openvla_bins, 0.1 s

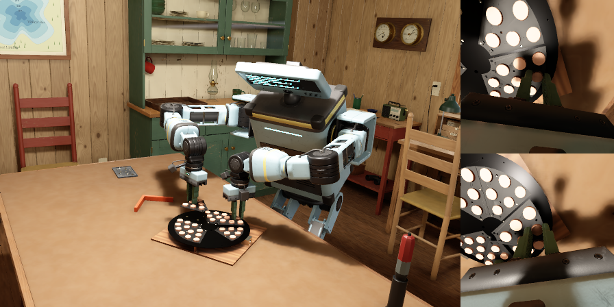R -143 173 1564, -7 96 28, -64 -26 72, 20. L 27 230 1544, -6 96 29, 89 -8 46, 20. Base. Camera 719, 6 -96 -29

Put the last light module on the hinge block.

128 128 128 128 128 128 0 127 129 128 128 128 128 0 128 128 128
